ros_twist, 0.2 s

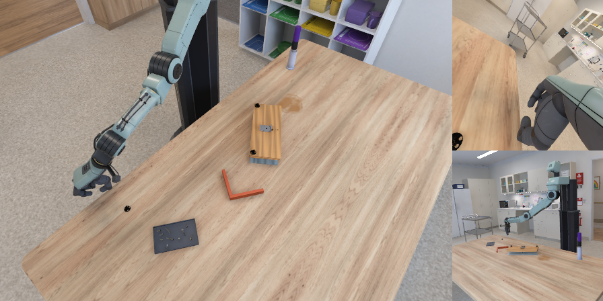R 453 -666 30, -8 2 -100, -18 -98 -1, 13, tips 22 34 129, 23 79 131, 8 52 89, -13 49 80. Base. Camera 1158 -508 945, -55 30 -78, 48 88 0

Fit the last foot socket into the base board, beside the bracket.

twist: {linear: {x: 0.052, y: 0.039, z: -0.008}, angular: {x: 0.02, y: -0.10, z: -0.05}}
gripper: {position: 0.013}
thumb: {thumb_x: 0.000, thumb_y: 0.000, thumb_z: 0.000}
index: {index_x: 0.000, index_y: 0.000, index_z: 0.000}
middle: {middle_x: 0.000, middle_y: 0.000, middle_z: 0.000}
ring: {ring_x: 0.000, ring_y: 0.000, ring_z: 0.000}
cmd_vel: {linear: {x: 0.000, y: 0.000}, angular: {z: 0.00}}
